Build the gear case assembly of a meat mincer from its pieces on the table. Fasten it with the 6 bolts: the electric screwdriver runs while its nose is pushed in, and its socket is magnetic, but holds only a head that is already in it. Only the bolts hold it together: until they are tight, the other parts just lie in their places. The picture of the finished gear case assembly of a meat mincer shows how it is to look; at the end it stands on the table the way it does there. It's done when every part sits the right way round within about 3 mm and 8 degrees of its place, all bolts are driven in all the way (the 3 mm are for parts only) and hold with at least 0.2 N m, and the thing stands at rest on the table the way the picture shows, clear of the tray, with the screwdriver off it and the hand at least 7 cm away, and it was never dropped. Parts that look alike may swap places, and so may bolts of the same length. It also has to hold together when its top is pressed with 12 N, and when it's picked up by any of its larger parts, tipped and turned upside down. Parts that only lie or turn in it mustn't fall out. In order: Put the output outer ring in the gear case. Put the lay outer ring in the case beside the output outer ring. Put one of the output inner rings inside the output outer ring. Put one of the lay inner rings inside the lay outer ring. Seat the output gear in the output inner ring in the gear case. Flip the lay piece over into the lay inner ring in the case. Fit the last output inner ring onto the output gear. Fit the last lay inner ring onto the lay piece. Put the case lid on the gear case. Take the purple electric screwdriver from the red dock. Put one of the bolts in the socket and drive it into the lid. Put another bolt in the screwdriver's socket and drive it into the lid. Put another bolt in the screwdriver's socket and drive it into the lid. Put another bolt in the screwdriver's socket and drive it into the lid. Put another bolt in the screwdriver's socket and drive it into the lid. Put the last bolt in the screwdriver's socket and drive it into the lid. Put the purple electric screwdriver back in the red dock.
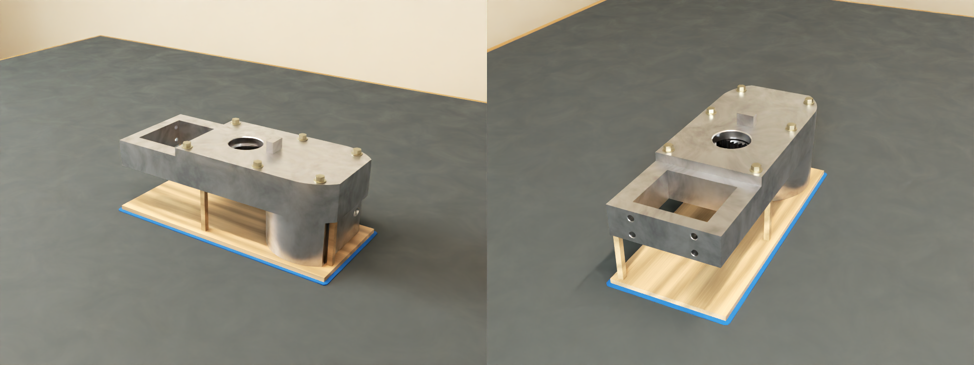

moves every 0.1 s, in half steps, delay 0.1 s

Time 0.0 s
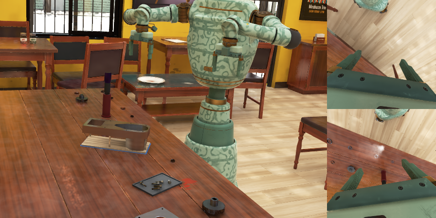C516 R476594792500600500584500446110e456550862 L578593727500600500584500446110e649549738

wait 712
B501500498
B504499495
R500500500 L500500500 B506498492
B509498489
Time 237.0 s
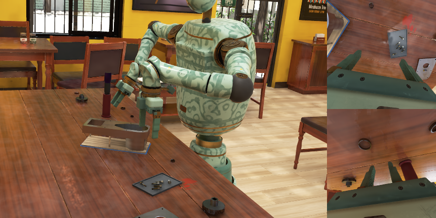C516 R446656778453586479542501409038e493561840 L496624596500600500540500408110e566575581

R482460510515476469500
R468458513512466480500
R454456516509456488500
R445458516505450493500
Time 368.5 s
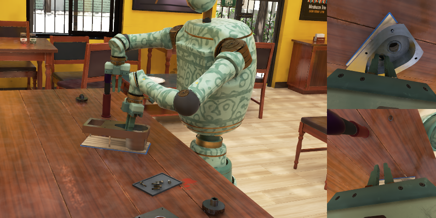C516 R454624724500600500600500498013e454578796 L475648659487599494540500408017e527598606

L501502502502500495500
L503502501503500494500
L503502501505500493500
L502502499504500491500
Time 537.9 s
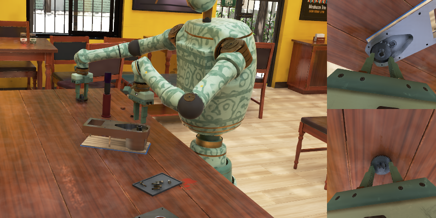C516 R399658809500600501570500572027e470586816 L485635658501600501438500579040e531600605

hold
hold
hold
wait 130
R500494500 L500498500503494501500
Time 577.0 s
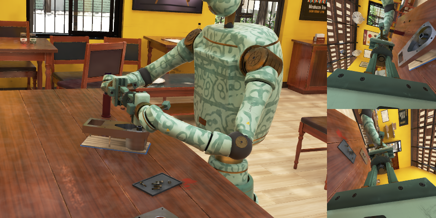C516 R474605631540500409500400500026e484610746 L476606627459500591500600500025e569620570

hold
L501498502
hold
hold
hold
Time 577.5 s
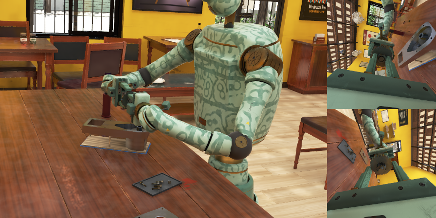C516 R474606631540500409500400500060e484610746 L476606627459500591500600500025e569620570

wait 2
R501498502
R499498507
R494498515e507506505 L503498496
R489498526e513512511 L505498493498500501500
R485498540e517512518 L506498490495500498500
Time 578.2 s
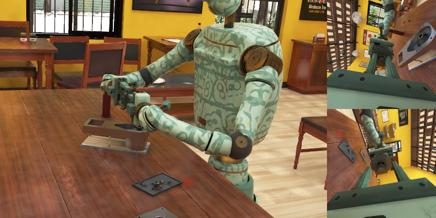C516 R473605633540500409500400500060e485610747 L477606627459500591500600499025e569620570

R478498553501500502500e515504528 L505498497485500494500
R474498562506500503500 L506500511476500490500
R474500569515500508500 L500504530463502486500
R473498572525498512500 L497508545453502485500
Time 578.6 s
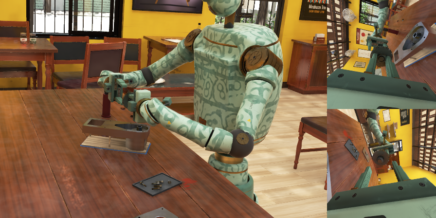C516 R468605645540504408502400497060e488610753 L477607627460515590505599486025e569617566

R472502574536498517500 L494512551449502482500
R475506575547500520500 L495518553448502480500
R474510578553500522500 L494520551446504479500
R471514581554500523500 L494522549446504479500e410434524
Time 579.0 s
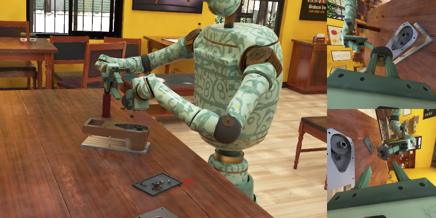C516 R462606660538534414514406469060e484597765 L476610638466553578518585450025e556604561

R472520583554500523500 L494524544446504479500
R472522583554500523500 L496528543446504479500
R473524581554498523500 L498528542447504478500
R472526579553498522500 L497528540448504480500
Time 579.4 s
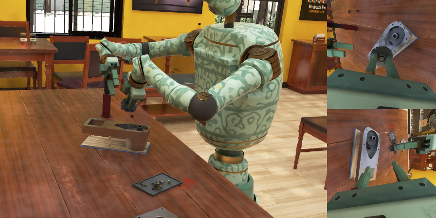C516 R456610678529570434528428436060e483583772 L475616648480584551527555421025e537590568

R472528579553500522500 L498530538447504478500
R472530579551500522500 L499532537449504478500
R474532578551498522500 L501536531456504481500
R475534575551498522500 L501538522465504485500
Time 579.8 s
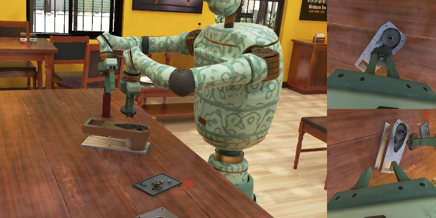C516 R450616694515592464537461416060e482576773 L474623656496599516531517406025e521575587

R477532567547500520500 L500538513476502490500
R482526555538500516500 L499532507489502497500
R489518538529498512500 L502526504496502500500
R495512521518498508500 L503516501
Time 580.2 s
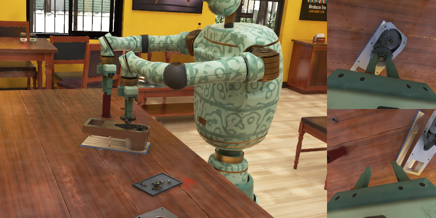C516 R445623708502600494540493409060e481574773 L473632658503600501529501404025e516574600

R500506509 L503506501500500500500
R502502504503500501500
hold
hold
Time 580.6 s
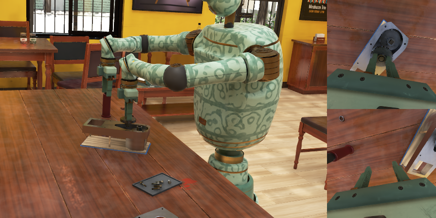C516 R444624710500600500541500409060e481574773 L474633659503600501529500404025e516575601

hold
R502498499
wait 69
L500502500500500504500
L500506500500500509500
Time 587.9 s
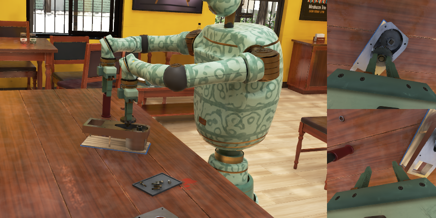C516 R444624709500600500541500409060e480574772 L474633659502600501529500404025e516575601

L500508500500500509500
L503508501501500506500
L502508499
L502510499501500502500e504516498
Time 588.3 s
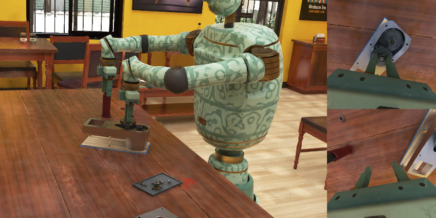C516 R444624709500600500541500409060e480574772 L474636659497600501529502404025e517577599

L500510500
L501510502
L503508501
hold
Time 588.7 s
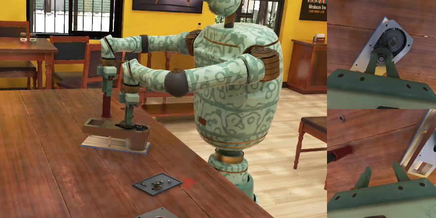C516 R444624709500600500541500409060e480574772 L474638659497600502529503404025e518580599

L502502499
L503500501499500498500
L504500500499500494500
L503500501498500492500
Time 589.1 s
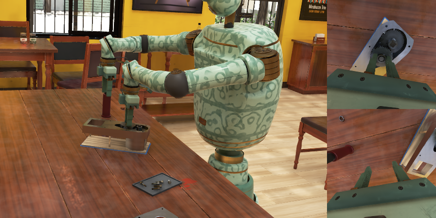C516 R444624709500600500541500409060e480574772 L474639659498600501529502404025e518580600

L503502501498500492500
L502500499499500494500
L502500499
L501502502
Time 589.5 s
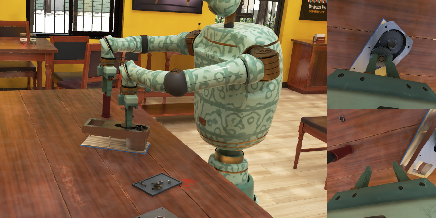C516 R444624709500600500541500409060e480574772 L474640659503600501529500404025e517580602

L501502502
hold
L500498500
L499498498
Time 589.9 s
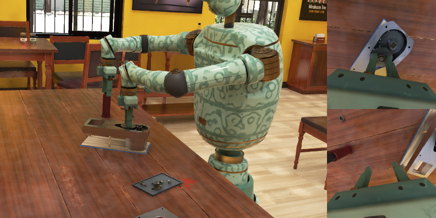C516 R444624709500600500541500409060e480574772 L474641659503600500529499404025e517581602

hold
L502498499
hold
L502500499
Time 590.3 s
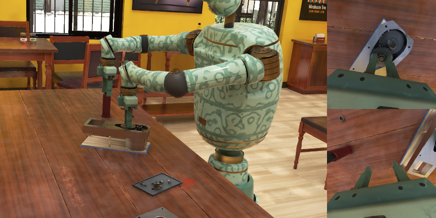C516 R444624709500600500541500409060e480574772 L474641659503600501529500404025e517581602

L501502502
L501504502
hold
L502500499
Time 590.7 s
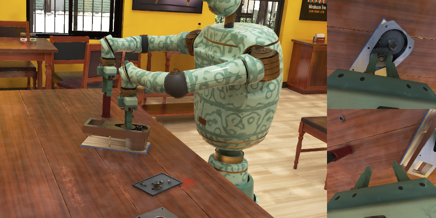C516 R444624709500600500541500409060e480574772 L474642659503600500529499404025e517581603

hold
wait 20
L500496500
hold
hold
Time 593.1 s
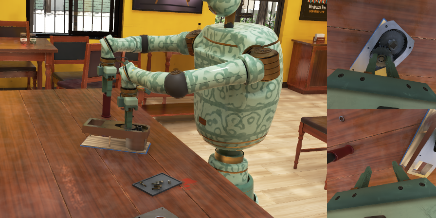C516 R444624709500600500541500409060e480574772 L474642659503600501529500404025e518581602

L503496501500500500515
hold
hold
hold
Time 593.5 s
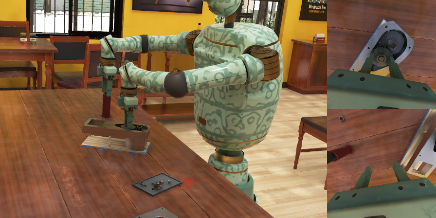C516 R444624709500600500541500409060e480574772 L474642659503600501529500404040e517581602

hold
hold
hold
hold
hold
hold
hold
hold
hold
hold
hold
L500498500
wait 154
R503498501
R511496503 L500494500
R524492507500500500492 L500486500
R544488519 L503476501
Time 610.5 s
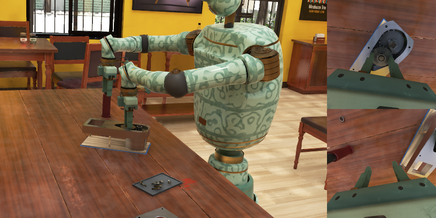C516 R445624710500600500541500409060e481573773 L474641659503600501529500404040e517581602

R561484533 L503472501
R571484548 L501476502
R574488560 L500482500
R569494572 L502490499
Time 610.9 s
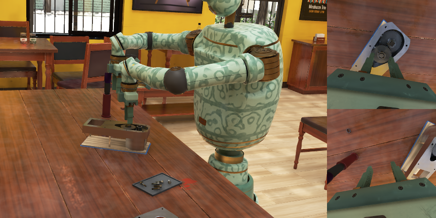C516 R456621716499600500541500409052e488570782 L474636659503600501529500404040e517578602

R560498581 L502496499
R550504591
R539510597
R528518598
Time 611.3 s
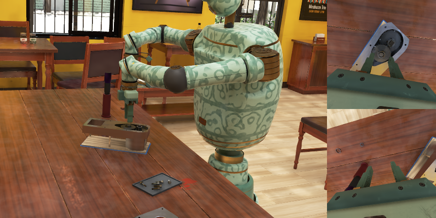C516 R469620733499600500541500409052e506560795 L474635659503600501529500404040e517577602

R520526596
R512532598e573470517
R505538597
R496544593
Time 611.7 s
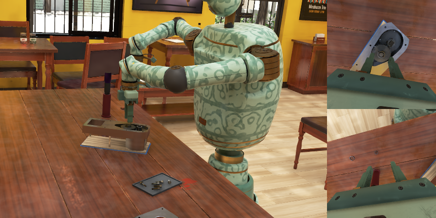C516 R473626753500600500541500409052e524551802 L474635659503600501529500404040e517577602

R489550593 L500498500
R480554588e505510502
R473558581
R464564567
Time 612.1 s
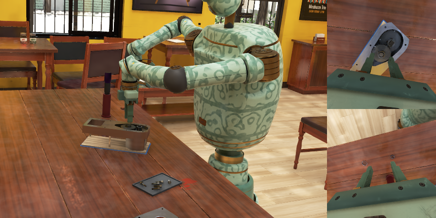C516 R471636773500600500541499409052e529550803 L474635659503600501529500404040e516577601

R457566560
R458564548
R461556537
R469540523
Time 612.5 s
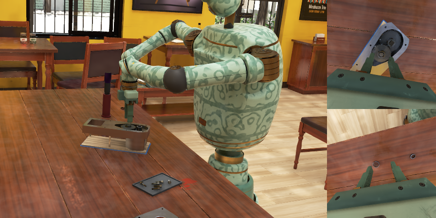C516 R462650786501600499541499409052e521556801 L474635659503600501529500404040e516577601

R479524511
R490510503
R497502499
hold
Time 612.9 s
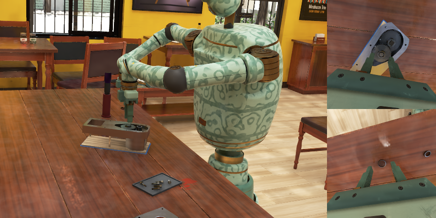C516 R458656789500600500541500409052e516559800 L474635659503600500529500404040e516577601

hold
hold
hold
hold
R500500500
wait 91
R502500499500500500486
R502510499
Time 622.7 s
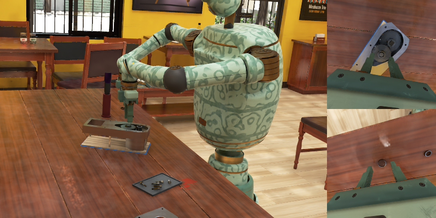C516 R458657789500600500541500409052e516559800 L474635659503600500529500404040e516577601

R501522497
R499528498
R500528500
R500520500
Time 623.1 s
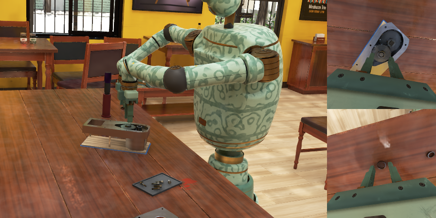C516 R458661789500600500541500409038e514560799 L474635659503600500529500404040e516577601

R501512497
R502506499
hold
R503502501
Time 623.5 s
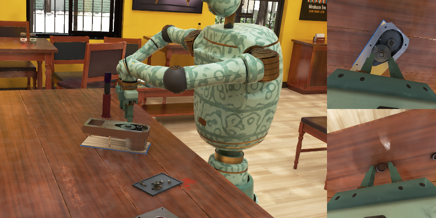C516 R458664789500600500541500409038e512562798 L474635659503600501529500404040e516577601

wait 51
R501500502
R501496502
R501494502500500500497
R502494499500500500496
R502498499500500500509
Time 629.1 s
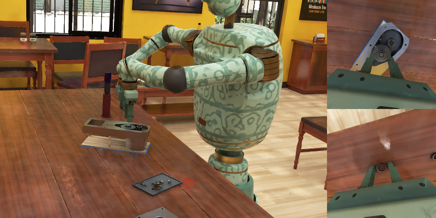C516 R458663789500600500541500409038e512561799 L474635659503600500529500404040e516577601

hold
hold
R500498500500500500497
R500498500500500500496
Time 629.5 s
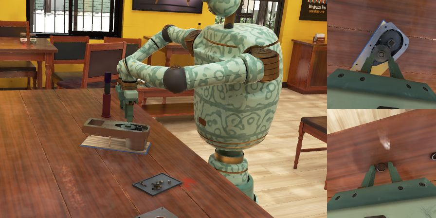C516 R458663789500600500541500409037e512561799 L474635659503600500529500404040e516577601

hold
R500500500500500500497
hold
R502498499500500500497
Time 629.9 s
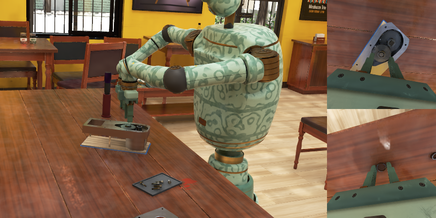C516 R458663789500600500541500409030e512561799 L474635659503600500529500404040e516577601

hold
R500498500500500500497
hold
hold
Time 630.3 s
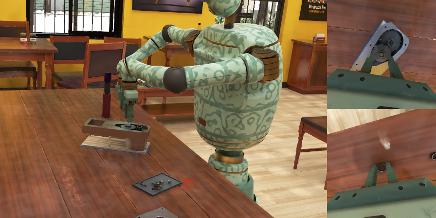C516 R458663789500600500541499409026e512561799 L474635659503600500529500404040e516577601

hold
hold
R502500499501500502496
R502500499500500500509
hold
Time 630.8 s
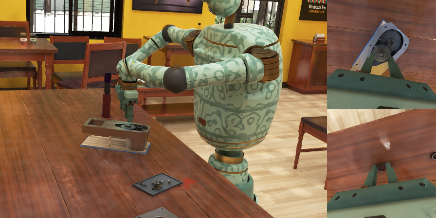C516 R458663789500600500541500409026e512561799 L474635659503600500529500404040e516577601

hold
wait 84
R500496500501500502490 L503496496
R500490500 L506490485
R502478499500500500500 L512482468
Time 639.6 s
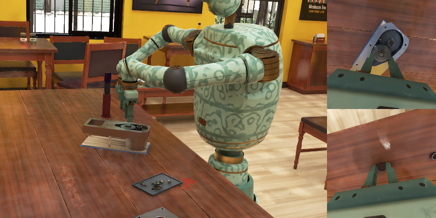C516 R458663789500600500541500409026e512561799 L474635659503600500529499404040e516577601

R502460495 L520472448
R502440487 L525466432
R503422480 L530464418500500500500
R507412471e538482511 L533464409
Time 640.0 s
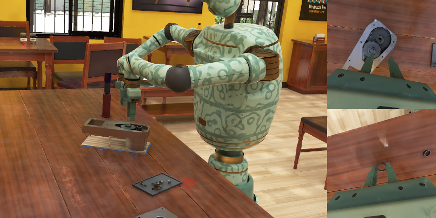C516 R458655788500600500541500409025e516558800 L478630649503600501529500404040e519573590

R509410459 L535468406498500501500
R510414447 L535474406
R512422434 L534478404500500500500e555492420
R513432423 L533482402500500500500
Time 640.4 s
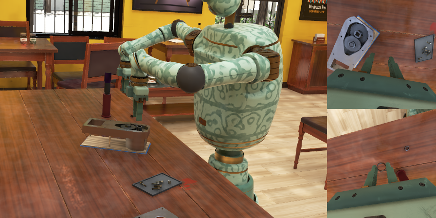C516 R459637780499600500541500409025e523554802 L485623630501600500529500404040e527568572

R515440414 L534488400
R517448409 L534492400
R518456404 L536498399498500501500
R519462401e459520491 L537504405e575512446
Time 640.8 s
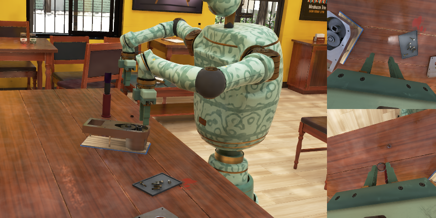C516 R462624763499600500541501409025e522553801 L492620609501600500529500404040e541568557

R518468399 L534510416
R518472399 L525512432
R521478396 L517512452
R520482394 L511506474
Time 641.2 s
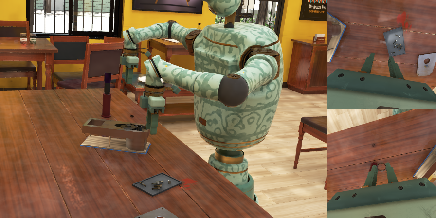C516 R466616742500600500541500409025e512557798 L499622591500600500529500404040e556570547

R520486394 L505502488
R520490394
R522494393
R522496393
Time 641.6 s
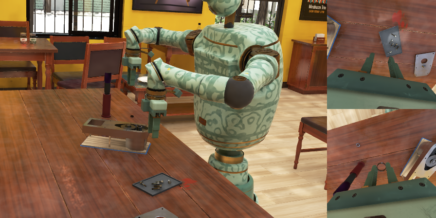C516 R470613720500600500541500409025e494566788 L500623588500600500529500404040e558570546

R521500396
R521504396
R519508396
R519512396
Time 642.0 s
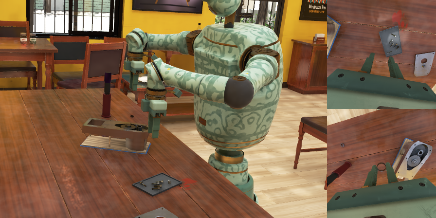C516 R475614697500600500541500409025e477571768 L500623588500600500529500404040e558570546

R518516399
R517524402
R518534404
R517546409
